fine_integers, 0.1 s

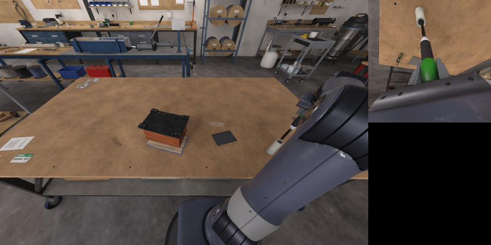R 452 -411 316, 37 -33 -87, 68 74 1, 35. Base. Head 0 45. Camera 22 152 698, 70 0 -71, 0 -100 0
45234,-41084,31604,9627,24601,-2502,3460,0,0,0,-6,7924

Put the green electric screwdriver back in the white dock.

45185,-41120,31150,9626,24598,-2523,32,-9,10,0,-4,7921
